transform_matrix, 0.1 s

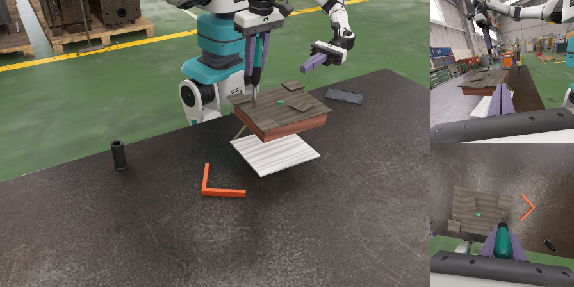R 455 -321 338, -7 2 -100, -20 -98 -1, 27. L 399 11 214, 0 -99 -14, -100 0 0, 2. Base. Camera 1111 -1067 802, -60 54 -59, 67 74 0
right matrix: 0.978 -0.197 -0.068 0.455 -0.196 -0.980 0.022 -0.321 -0.071 -0.008 -0.997 0.338; gripper: 0.027
left matrix: 0.001 -1.000 -0.003 0.399 -0.136 0.003 -0.991 0.011 0.991 0.001 -0.136 0.214; gripper: 0.002
base: 0.000 0.000 0.000

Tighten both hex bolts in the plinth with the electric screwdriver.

right matrix: 0.959 -0.274 -0.072 0.453 -0.273 -0.962 0.021 -0.325 -0.075 0.000 -0.997 0.324; gripper: 0.000
left gripper: 0.000
